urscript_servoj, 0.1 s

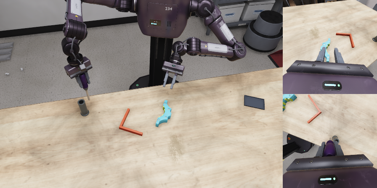R joints 128 43 -128 76 -76 32 72, 585 -322 259, 12 14 -98, 75 -67 0, 29. L joints 30 47 -47 139 -50 -73 -74, 456 80 164, 80 -17 -58, -21 -98 1, 29. Torso joints 661. Base. Camera 1269 67 1108, -61 -10 -79, -16 99 0
servoj([2.2368, 0.7521, -2.2395, 1.3262, -1.3258, 0.5594, 1.2516]) # right
rq_move(187) # right
servoj([0.5240, 0.8225, -0.8265, 2.4247, -0.8772, -1.2673, -1.2830]) # left
rq_move(188) # left
set_torso([0.661])
set_base([0.000, 0.000, 0.0000])

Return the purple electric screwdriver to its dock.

servoj([2.2227, 0.7568, -2.2688, 1.2300, -1.3404, 0.5760, 1.1888]) # right
rq_move(255) # right
servoj([0.5243, 0.8229, -0.8272, 2.4253, -0.8759, -1.2682, -1.2823]) # left
